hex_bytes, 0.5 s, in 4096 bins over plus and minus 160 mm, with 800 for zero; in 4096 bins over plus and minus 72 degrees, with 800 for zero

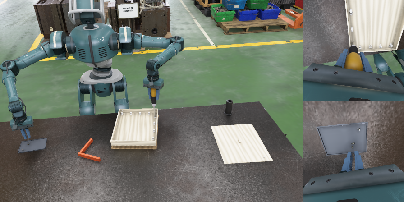R -763 988 1179, -1 100 0, -94 -1 -33, 10. L -22 855 1343, -1 100 -2, -94 0 35, 36. Base. Camera 1035, -2 55 84, 100 4 0

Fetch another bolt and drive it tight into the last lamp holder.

800800800800800800E948097EE804800800800FF9800800800
